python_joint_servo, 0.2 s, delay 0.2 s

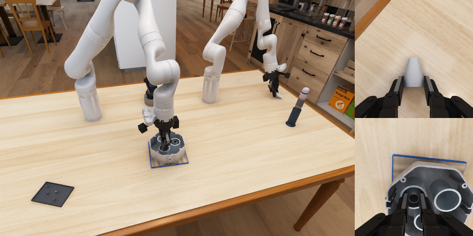R joints 60 41 34 99 -29 49 -102, 435 -35 843, 0 0 -100, -100 0 0, 16. L joints -119 43 -31 127 -40 1 100, 127 742 792, 34 26 -91, 61 -80 0, 33. Camera 1028 -170 1438, -76 24 -61, 28 96 2
right.servo_j([1.046, 0.720, 0.601, 1.726, -0.510, 0.860, -1.786])
right.gripper.move(0.016)
left.servo_j([-2.082, 0.758, -0.549, 2.223, -0.694, 0.018, 1.748])
left.gripper.move(0.033)

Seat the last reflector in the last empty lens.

right.gripper.move(0.027)
left.gripper.move(0.024)
